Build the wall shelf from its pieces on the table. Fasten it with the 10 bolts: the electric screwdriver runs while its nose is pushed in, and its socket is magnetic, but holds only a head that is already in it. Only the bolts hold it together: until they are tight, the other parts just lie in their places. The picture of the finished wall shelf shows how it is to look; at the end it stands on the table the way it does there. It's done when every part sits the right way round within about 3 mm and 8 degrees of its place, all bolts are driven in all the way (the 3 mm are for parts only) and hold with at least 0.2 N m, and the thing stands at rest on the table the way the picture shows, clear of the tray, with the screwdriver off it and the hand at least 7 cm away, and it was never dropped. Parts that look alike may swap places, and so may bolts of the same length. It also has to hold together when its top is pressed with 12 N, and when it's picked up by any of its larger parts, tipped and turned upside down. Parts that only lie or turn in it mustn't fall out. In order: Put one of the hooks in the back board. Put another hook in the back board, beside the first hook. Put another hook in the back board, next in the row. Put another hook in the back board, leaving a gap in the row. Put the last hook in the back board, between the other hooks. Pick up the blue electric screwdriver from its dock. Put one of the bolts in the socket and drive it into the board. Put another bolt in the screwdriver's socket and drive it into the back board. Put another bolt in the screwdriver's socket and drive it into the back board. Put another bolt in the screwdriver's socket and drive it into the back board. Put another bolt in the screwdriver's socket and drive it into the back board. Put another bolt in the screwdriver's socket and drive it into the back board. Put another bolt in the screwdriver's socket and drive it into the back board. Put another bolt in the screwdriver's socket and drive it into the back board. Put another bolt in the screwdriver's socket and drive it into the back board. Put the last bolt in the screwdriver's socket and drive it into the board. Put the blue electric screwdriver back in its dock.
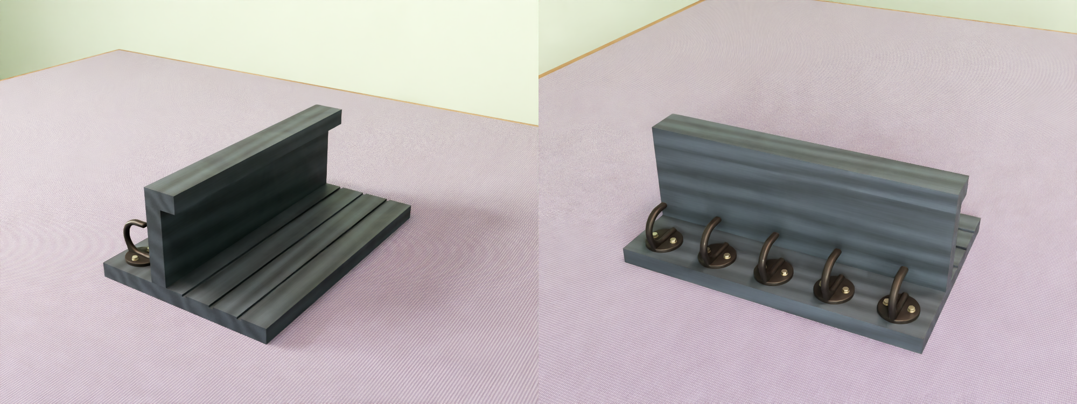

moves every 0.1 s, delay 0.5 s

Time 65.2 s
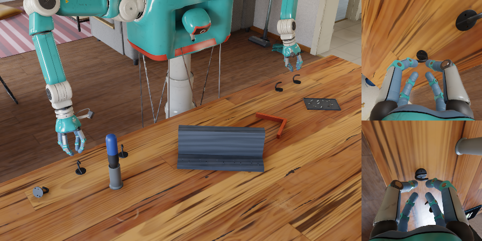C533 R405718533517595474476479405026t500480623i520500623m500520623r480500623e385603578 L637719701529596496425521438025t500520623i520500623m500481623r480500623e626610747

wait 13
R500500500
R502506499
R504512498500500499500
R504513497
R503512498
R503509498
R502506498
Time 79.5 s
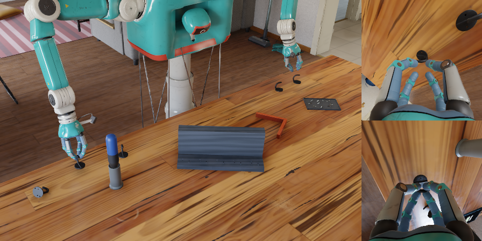C533 R408720531517595474477479405010t500488623i512500623m500512623r488500623e385606577 L637718701529595496425521438025t500520623i520500623m500481623r480500623e626610747

R544489519503465506500i494498497r506498497
R545490515504465504500i494498497r506498497
R547490511504465504500i494498497r506498497
R549492508504464503500i494498497r506498497e515526478
R549494505505465501500i494498497r506498497
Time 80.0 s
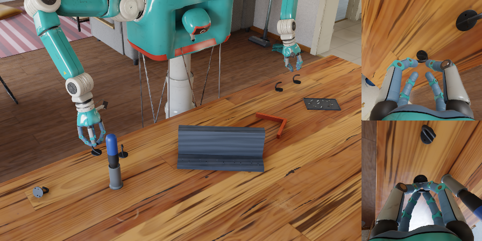C533 R425712538515598485525482405010t500488623i512500623m500512623r488500623e386602577 L637718701529595496425521438025t500520623i520500623m500481623r480500623e626610747

R548495499505465500500i494498497r506498497
R547497495505464500500i494498497r506498497
R546498489505464499500i494498497r506498497
R545500485506465497500i494498497r506498497
R546502484506465496500i494498497r506498497
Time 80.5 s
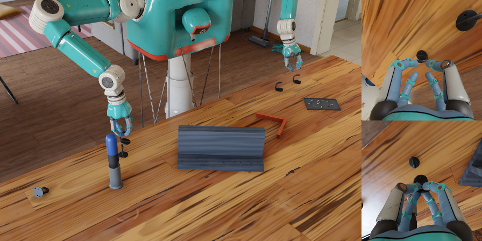C533 R451707547511599501580492441010t500488623i512500623m500512623r488500623e391612569 L637718701529595496425521438025t500520623i520500623m500481623r480500623e626610747

R546504483506465495500i494498497r506498497
R546503482506466494500i494498497r506498497
R543503482505469494500i494498497r505498497
R531507488504476495500i494498497r505498497
R519512496503485496500i494498497r505498498
